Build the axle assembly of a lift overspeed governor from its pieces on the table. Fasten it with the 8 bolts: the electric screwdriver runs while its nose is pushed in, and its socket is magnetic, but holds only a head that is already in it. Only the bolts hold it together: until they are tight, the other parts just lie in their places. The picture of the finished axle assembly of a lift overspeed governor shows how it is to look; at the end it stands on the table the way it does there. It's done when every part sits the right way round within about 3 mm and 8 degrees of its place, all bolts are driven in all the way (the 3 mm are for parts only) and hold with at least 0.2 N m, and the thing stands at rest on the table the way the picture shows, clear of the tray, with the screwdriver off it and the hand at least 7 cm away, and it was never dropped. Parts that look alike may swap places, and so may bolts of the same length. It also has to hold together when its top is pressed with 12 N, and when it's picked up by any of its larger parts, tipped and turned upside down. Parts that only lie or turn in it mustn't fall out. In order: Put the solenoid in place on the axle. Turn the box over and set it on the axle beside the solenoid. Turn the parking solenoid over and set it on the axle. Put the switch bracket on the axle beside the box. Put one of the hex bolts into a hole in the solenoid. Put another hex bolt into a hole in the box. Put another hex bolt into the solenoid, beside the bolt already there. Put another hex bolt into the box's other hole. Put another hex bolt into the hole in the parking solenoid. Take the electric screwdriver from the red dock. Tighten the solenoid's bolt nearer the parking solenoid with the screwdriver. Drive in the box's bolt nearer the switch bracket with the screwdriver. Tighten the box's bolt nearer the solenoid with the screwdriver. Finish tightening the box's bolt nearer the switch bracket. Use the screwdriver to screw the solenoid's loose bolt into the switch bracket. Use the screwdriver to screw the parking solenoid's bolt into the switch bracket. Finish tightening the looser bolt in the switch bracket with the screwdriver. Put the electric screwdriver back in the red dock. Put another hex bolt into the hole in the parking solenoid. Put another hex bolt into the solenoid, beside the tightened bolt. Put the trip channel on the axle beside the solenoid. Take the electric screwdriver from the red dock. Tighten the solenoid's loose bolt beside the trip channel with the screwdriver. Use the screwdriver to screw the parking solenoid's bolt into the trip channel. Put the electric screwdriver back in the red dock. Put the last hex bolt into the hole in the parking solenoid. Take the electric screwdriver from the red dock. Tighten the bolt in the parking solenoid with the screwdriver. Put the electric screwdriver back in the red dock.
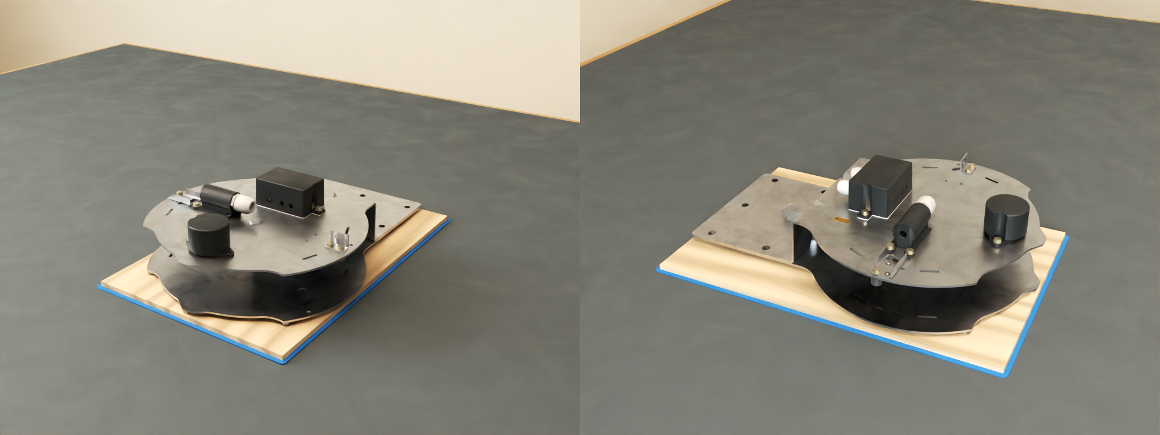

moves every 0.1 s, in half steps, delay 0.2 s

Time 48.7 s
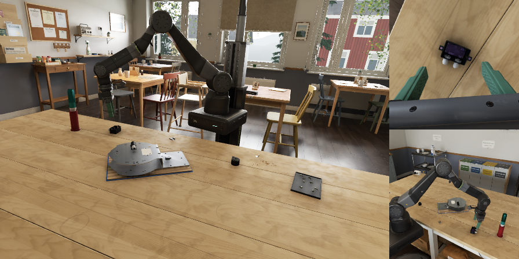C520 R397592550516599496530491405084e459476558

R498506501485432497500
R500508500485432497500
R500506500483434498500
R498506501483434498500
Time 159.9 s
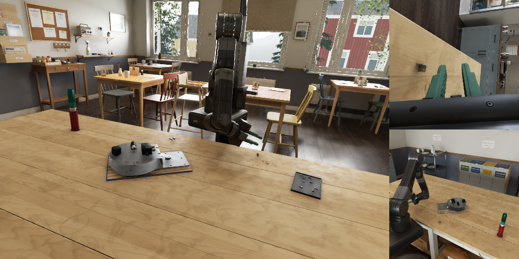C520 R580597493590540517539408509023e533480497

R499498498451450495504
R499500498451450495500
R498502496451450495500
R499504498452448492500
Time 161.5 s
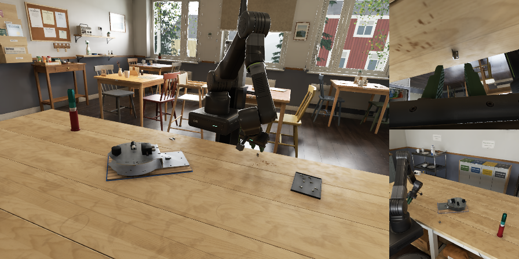C520 R578605488538575554421496562028e558478501

R504520507
R504514507
R501508506
R500502504
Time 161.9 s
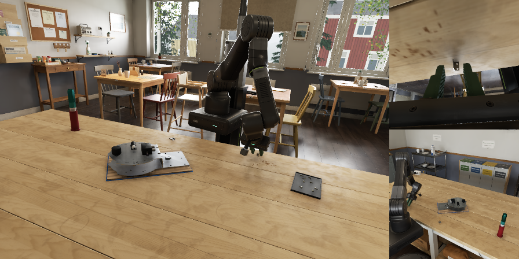C520 R578610489535577554416500555028e561481499

hold
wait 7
R501500502
R503506505499502498500
R505510509
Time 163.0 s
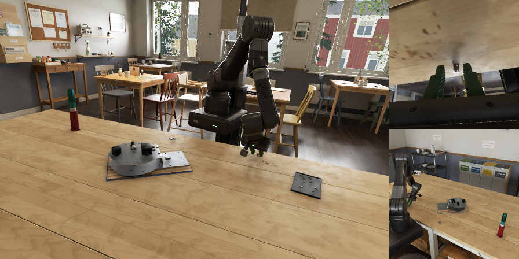C520 R579611489535577554416499555028e561481499

R505514509
R505514509
R503510505
R500504504
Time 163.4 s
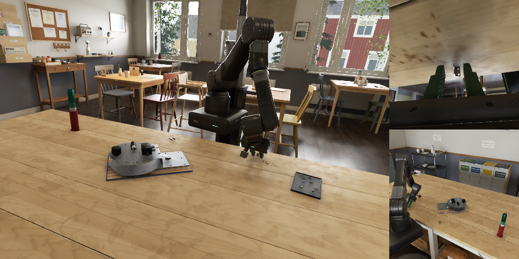C520 R580614490536577553417500556028e562483498

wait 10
R501500502
hold
R502498504
hold
R499498503
R498500501497500499494
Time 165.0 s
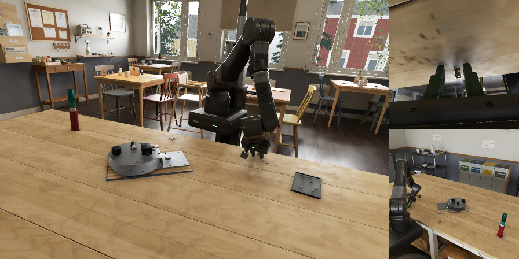C520 R580614491536577553417500556028e562483498

hold
R499498503500500500500
hold
R499500503500500500494
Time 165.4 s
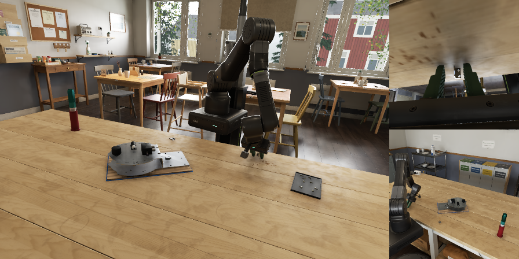C520 R580614491536577552417501556028e562483498

hold
R498498501500500500494
hold
R501498502500500500497
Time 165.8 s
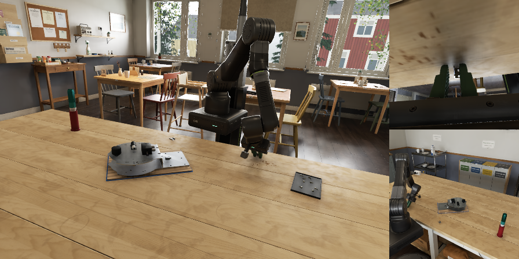C520 R580614491536577553417501556016e562483498

hold
R499500503500500500497
hold
hold
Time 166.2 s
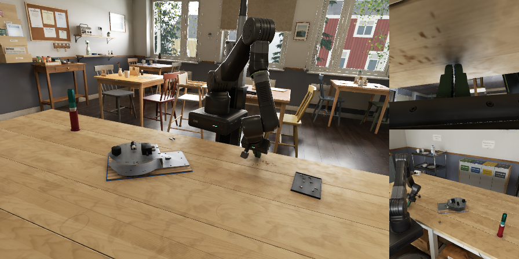C520 R580614491536577553417500556003e562483498

hold
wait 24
R499498503
R499492503
R498486501
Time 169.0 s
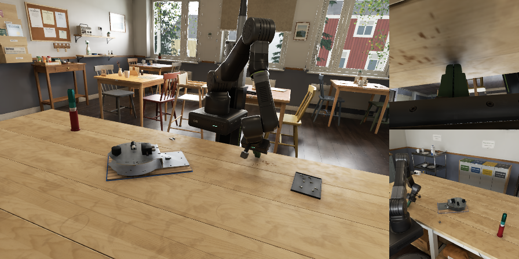C520 R580614491536577553417500556000e562483498

R497478499
R494474497500504500500
R486472492503516505500
R479474487506530511500
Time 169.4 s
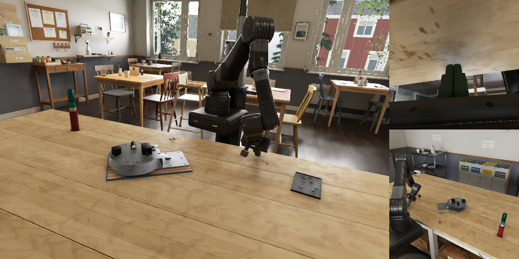C520 R580612491536577553417500556000e562481499

R472478479509546516500
R465484474513558520500
R460488469517564518500
R458490469517564518500
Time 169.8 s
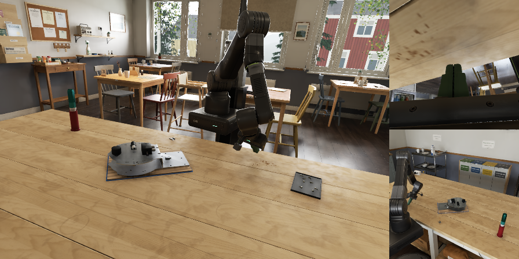C520 R576606487541578548431492572000e556477501

R455492468519564517500
R455492468519564514500
R455492468518564513500
R452492467520564512500
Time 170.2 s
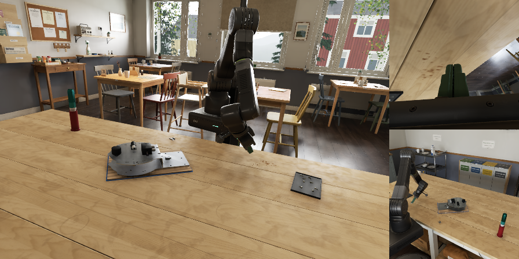C520 R567604480550579536474474593000e546475502

R450492468522564511500
R450492468523562508500
R450490471523564505500
R447490470523564505500
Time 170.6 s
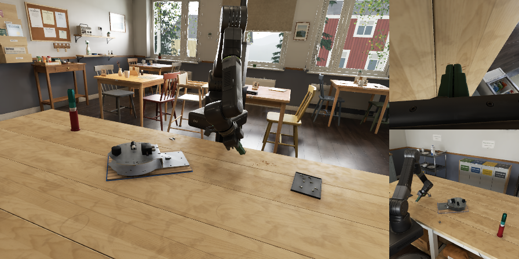C520 R556603473557579522522459589000e536474502

R445492471524564503500
R445492471524564503500
R442492470525564500500
R442490470524564498500
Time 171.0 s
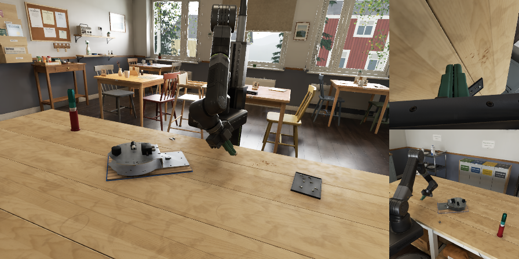C520 R545601466561579507560447560000e527473504

R442492473525564495500
R443490475524562494500
R441492475525562491500
R438490475525564491500
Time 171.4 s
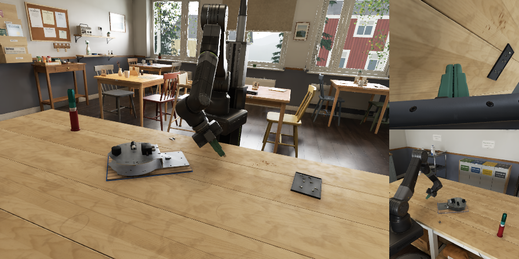C520 R533600459562578492578439514000e518472506

R436492476525564488500
R437490477525562486500
R436492478524562485500
R436490478523562483500
